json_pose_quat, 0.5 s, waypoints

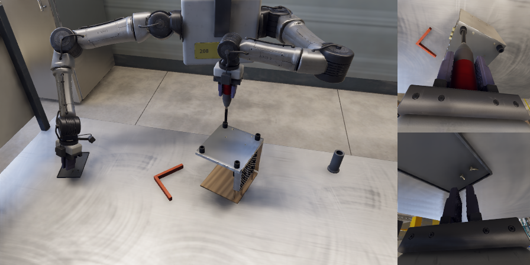R 357 -634 47, 29 -19 -94, 56 83 1, 12. L 324 2 347, 0 0 -100, 36 93 0, 34. Base. Camera 1281 -154 960, -77 4 -64, 6 100 -1
{"right": {"position": [0.357, -0.634, 0.047], "rotation": [0.168, 0.291, 0.940, -0.049], "gripper": 0.012}, "left": {"position": [0.324, 0.002, 0.347], "rotation": [0.002, 0.181, 0.983, 0.000], "gripper": 0.034}, "base": [0.000, 0.000, 0.000]}

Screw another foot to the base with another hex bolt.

{"right": {"position": [0.358, -0.634, 0.036], "rotation": [0.166, 0.291, 0.941, -0.053]}, "left": {"position": [0.325, 0.001, 0.347], "rotation": [0.003, 0.181, 0.983, -0.001], "gripper": 0.000}}
